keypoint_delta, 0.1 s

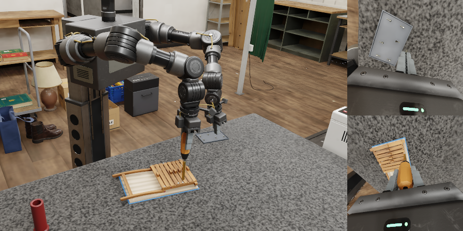R 76 616 1016, -3 100 -2, 36 -1 -93, 31. L 253 762 1388, 20 97 14, 57 0 -82, 2. Base. Camera 829, 2 44 90, 100 -5 0

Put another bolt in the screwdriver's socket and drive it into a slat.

R500499501511500470489500528 L482496496515497478525497493 B500500500
